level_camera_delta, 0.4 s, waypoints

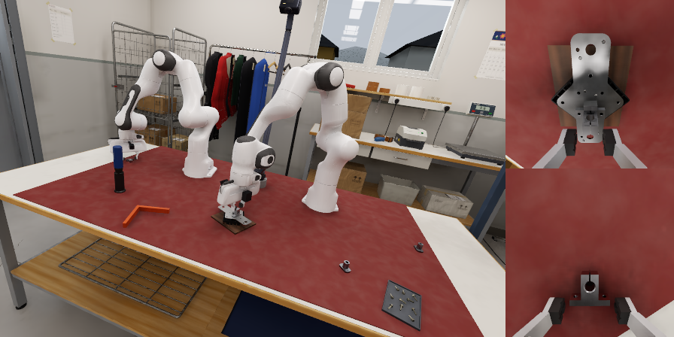R -678 557 1416, 19 95 -25, -80 0 -60, 55. L 6 496 882, 0 100 0, 68 0 73, 28. Camera 576, 5 35 94, 99 -13 0

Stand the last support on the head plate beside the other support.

R500501500500500500460 L534459462500512500500
